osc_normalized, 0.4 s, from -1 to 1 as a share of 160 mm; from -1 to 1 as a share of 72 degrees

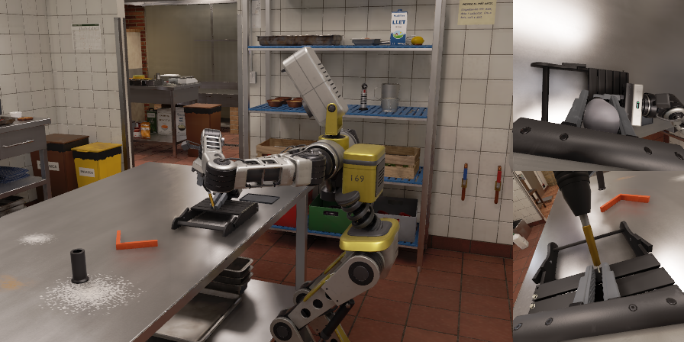R 469 71 55, 4 88 -46, 100 -4 0, 13. L 481 130 171, 41 -42 -81, -16 -91 39, 34. Base. Camera -442 1716 653, 40 -89 -24, -91 -41 -1

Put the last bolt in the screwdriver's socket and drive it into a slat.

[0.002, -0.020, 0.022, 0.000, 0.000, 0.000, 0.77, -0.002, 0.006, 0.006, 0.000, 0.000, 0.000, 0.56, 0.000, 0.000, 0.000]
